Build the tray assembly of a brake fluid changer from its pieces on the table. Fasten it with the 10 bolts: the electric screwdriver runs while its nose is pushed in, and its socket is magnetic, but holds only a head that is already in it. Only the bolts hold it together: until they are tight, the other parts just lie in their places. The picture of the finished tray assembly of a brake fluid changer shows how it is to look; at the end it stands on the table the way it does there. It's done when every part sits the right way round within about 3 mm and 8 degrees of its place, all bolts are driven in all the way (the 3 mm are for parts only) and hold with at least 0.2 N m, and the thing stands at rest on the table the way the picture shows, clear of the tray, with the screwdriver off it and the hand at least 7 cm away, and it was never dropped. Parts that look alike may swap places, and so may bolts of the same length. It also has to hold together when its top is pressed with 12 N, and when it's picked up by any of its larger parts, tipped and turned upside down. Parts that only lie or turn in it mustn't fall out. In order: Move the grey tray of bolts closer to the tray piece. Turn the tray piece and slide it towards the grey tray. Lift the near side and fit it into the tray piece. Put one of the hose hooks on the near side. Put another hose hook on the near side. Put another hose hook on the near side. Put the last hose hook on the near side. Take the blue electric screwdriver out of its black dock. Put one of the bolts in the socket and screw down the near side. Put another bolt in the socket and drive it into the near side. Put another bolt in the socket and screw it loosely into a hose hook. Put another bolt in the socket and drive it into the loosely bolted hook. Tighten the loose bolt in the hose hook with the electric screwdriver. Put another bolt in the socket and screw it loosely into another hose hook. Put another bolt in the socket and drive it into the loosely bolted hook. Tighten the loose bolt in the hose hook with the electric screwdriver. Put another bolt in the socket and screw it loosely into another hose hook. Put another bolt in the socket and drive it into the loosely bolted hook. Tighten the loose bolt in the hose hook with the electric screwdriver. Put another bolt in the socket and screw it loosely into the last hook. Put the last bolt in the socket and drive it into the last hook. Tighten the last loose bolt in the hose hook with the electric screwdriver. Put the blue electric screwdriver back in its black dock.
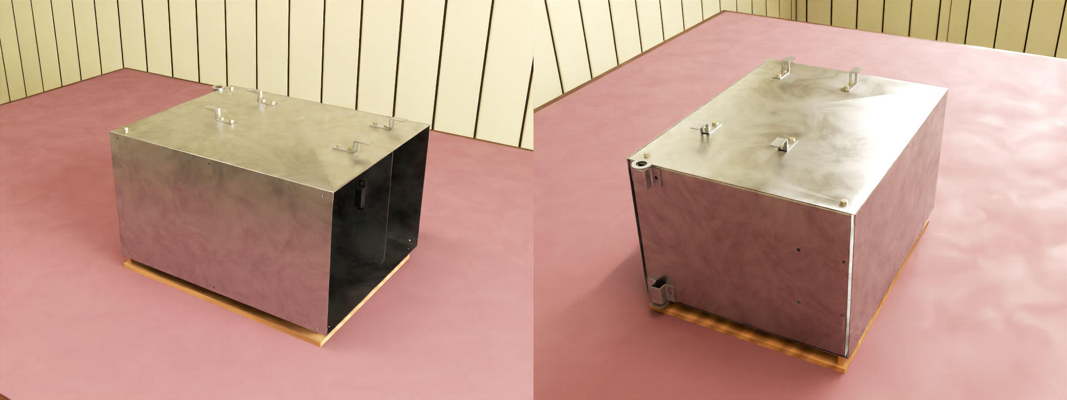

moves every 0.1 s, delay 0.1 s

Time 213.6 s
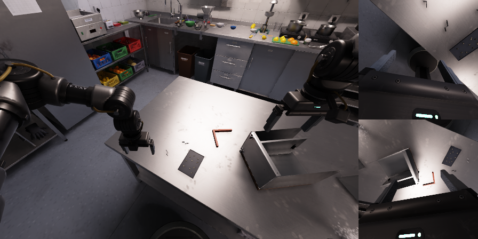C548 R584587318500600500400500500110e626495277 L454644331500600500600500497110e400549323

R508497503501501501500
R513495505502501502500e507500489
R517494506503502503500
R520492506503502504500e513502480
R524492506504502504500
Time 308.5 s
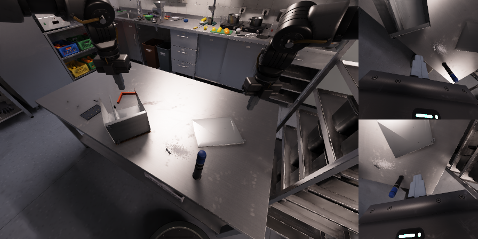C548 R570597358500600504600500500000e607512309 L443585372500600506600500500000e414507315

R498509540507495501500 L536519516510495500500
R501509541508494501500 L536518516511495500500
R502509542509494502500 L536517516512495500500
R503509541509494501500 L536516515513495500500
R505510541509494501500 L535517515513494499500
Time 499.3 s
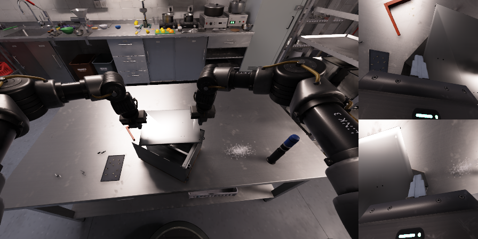C548 R527639370502598517600498504000e575550329 L449639364505597526600493506000e393557320

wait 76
R491497496500500502500 L508497499
R491497492500502502500 L508497501500503497500
R490497485500505503500 L507497502501506497500
R489497479500508503500 L507496502501509498500
R488497473500510503500 L507495502501512498500
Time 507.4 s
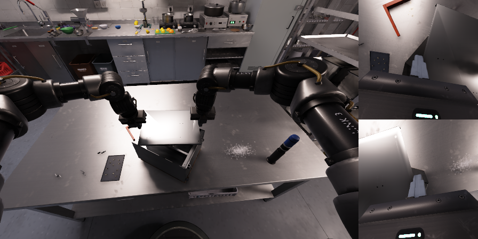C548 R526638367503598518600498498000e575550329 L449639365507596525600493501000e393557320

R487497469500512503500 L508494505500515498500
R485496465500514503500 L509495505500516497500
R484495464499515503500 L510495505501517497500
R482495466499514503500 L511495504501517497500
R481495467500514503500 L512495502501516497500
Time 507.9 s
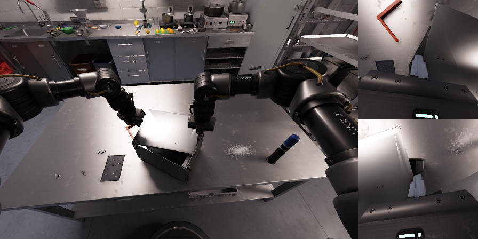C548 R524637350507598517596498473000e575551329 L448637367513597522597493475000e391556319

R481496467500514503500 L513496500500515497500
R481496469500512503500 L513497498500514497500
R482498472500509503500 L512499493500512497500
R484500475500506503500 L510501488500509497500
R486502478500504503500 L508503484
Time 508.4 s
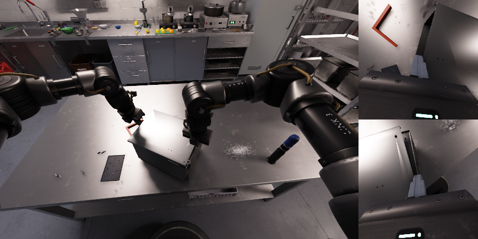C548 R520637336511598516590497456000e569552330 L448637367516597520590493458000e390555319

R488502482 L507503483500503497500
R490502488 L507503485
R492501493 L507501489
R493500497 L508500493
hold
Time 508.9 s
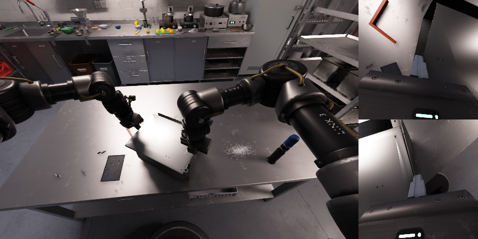C548 R518639328511598515588498453000e565552330 L448639362517597519589493455000e386557317

hold
R493498501 L508499496
hold
Le499523498
hold
hold
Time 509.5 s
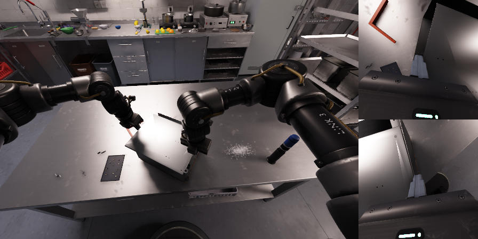C548 R518639328511598515588497453000e565552330 L447638362517597519589493455000e385562316

R493498502
hold
L509498497
hold
hold
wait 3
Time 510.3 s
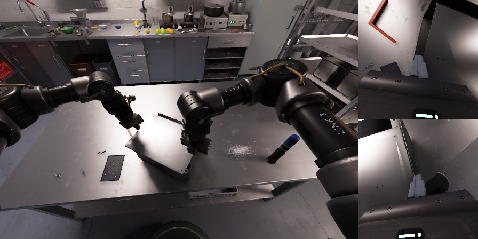C548 R518639328511598515588498453000e565552330 L448638362518596520589493455000e386562316

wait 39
R493497501
R494497502 L509499499
R495497504500500503500 L510499501499502498500
R497497508499500503500 L512499504498502498500
R498496511498500503500 L513499507497502498500
R499496511498501503500 L515498509497502499500
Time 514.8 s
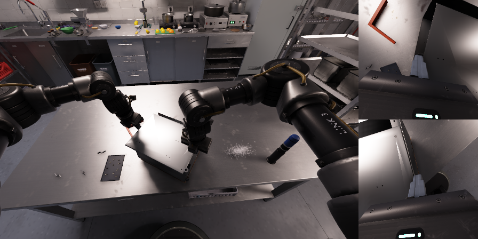C548 R519639329510599514588497453000e567552330 L448639363518597519589492455000e387562317

R499496511498501503500 L514498509497502499500
R498496510498501503500 L514499508497502498500
R498496510 L513500507497502498500
R497498508499501503500 L512500505
R496500506 L511501502
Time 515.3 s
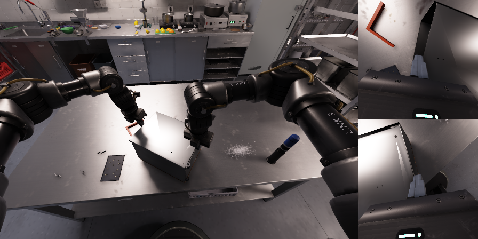C548 R521638334509599509587496452000e571551330 L451639369517598514588491454000e394561321

R495502504 L509502500499501498500
R494502503 L508503498
R494502502 L508504497
R494503502 L508504497
R494503502 L508503497
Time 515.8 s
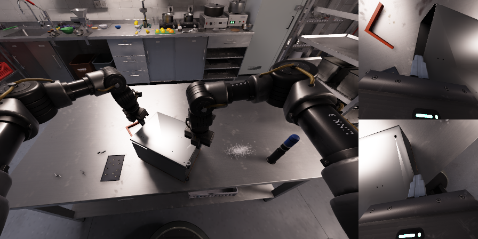C548 R522640335509599507587496451000e572553330 L452641370517598513588491454000e396562322

R494502503 L509502498
R495500503 L509501499
R495500504 L509500499
R495500505 L510500500
R495500505 L510500500
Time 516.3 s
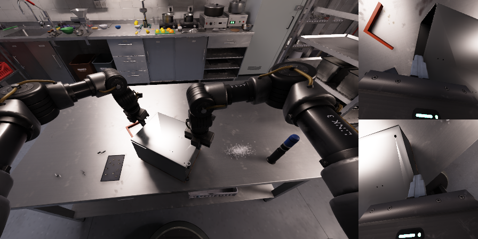C548 R522641336509599508587496451000e572554330 L452642371517598513588491454000e397563322

R495499504 L510500501
R496500505502499502500 L511500501500501498500
R495501506 L511502502501501497500
R494501504503500501500 L511501502502501497500
R494501504504500501500 L510502500503501496500
